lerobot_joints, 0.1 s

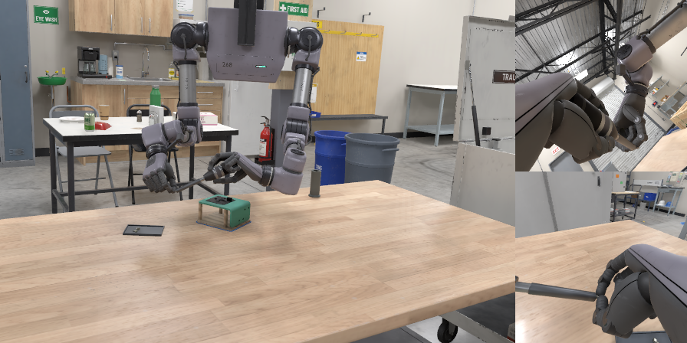R joints 1 -4 103 16 -55 20, 534 -169 131, 21 54 -82, 96 -25 8, 0, tips 15 40 108, 21 52 109, 5 44 67, -12 41 60, -27 39 54. L joints 20 -5 69 98 -83 -104, 502 -54 191, 20 -89 -41, 12 43 -89, 25, tips 15 -28 124, 22 -68 125, 5 -68 125, -12 -43 56, -28 -40 51. Torso joints 527. Base. Camera 1995 95 560, -97 -1 -23, -3 100 6
{"right_j1.pos": 1.5, "right_j2.pos": -4.3, "right_j3.pos": 102.9, "right_j4.pos": 16.4, "right_j5.pos": -55.2, "right_j6.pos": 20.3, "right_grip.pos": 0, "right_thumb_x.pos": 15.3, "right_thumb_y.pos": 40.3, "right_thumb_z.pos": 108.1, "right_index_x.pos": 21.3, "right_index_y.pos": 51.8, "right_index_z.pos": 109.5, "right_middle_x.pos": 5.0, "right_middle_y.pos": 44.4, "right_middle_z.pos": 66.9, "right_ring_x.pos": -11.5, "right_ring_y.pos": 41.2, "right_ring_z.pos": 59.6, "right_little_x.pos": -27.4, "right_little_y.pos": 38.7, "right_little_z.pos": 54.2, "left_j1.pos": 19.7, "left_j2.pos": -5.1, "left_j3.pos": 69.2, "left_j4.pos": 97.6, "left_j5.pos": -83.4, "left_j6.pos": -104.1, "left_grip.pos": 26, "left_thumb_x.pos": 14.6, "left_thumb_y.pos": -27.7, "left_thumb_z.pos": 123.9, "left_index_x.pos": 22.3, "left_index_y.pos": -67.8, "left_index_z.pos": 125.1, "left_middle_x.pos": 5.0, "left_middle_y.pos": -67.7, "left_middle_z.pos": 125.2, "left_ring_x.pos": -11.8, "left_ring_y.pos": -42.8, "left_ring_z.pos": 55.6, "left_little_x.pos": -27.7, "left_little_y.pos": -39.8, "left_little_z.pos": 50.9, "t1.pos": 527.0, "forward.pos": 0.0, "left.pos": 0.0, "turn_left.pos": 0.0}

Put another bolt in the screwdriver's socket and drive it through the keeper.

{"right_j1.pos": -2.2, "right_j2.pos": -5.4, "right_j3.pos": 103.2, "right_j4.pos": 16.7, "right_j5.pos": -44.3, "right_j6.pos": 19.7, "right_grip.pos": 0, "right_thumb_x.pos": 16.3, "right_thumb_y.pos": 43.1, "right_thumb_z.pos": 106.8, "right_index_x.pos": 21.3, "right_index_y.pos": 46.7, "right_index_z.pos": 105.7, "right_middle_x.pos": 5.0, "right_middle_y.pos": 44.4, "right_middle_z.pos": 66.8, "right_ring_x.pos": -11.4, "right_ring_y.pos": 41.2, "right_ring_z.pos": 59.5, "right_little_x.pos": -27.1, "right_little_y.pos": 38.7, "right_little_z.pos": 54.1, "left_j1.pos": 19.7, "left_j2.pos": -5.1, "left_j3.pos": 69.4, "left_j4.pos": 97.5, "left_j5.pos": -83.4, "left_j6.pos": -103.9, "left_grip.pos": 11, "left_thumb_x.pos": 19.2, "left_thumb_y.pos": -57.8, "left_thumb_z.pos": 112.8, "left_index_x.pos": 22.4, "left_index_y.pos": -53.2, "left_index_z.pos": 120.6, "left_middle_x.pos": 4.0, "left_middle_y.pos": -53.6, "left_middle_z.pos": 119.2, "left_ring_x.pos": -11.6, "left_ring_y.pos": -42.2, "left_ring_z.pos": 56.1, "left_little_x.pos": -27.3, "left_little_y.pos": -39.1, "left_little_z.pos": 51.4, "t1.pos": 527.1, "forward.pos": 0.0, "left.pos": 0.0, "turn_left.pos": 0.0}
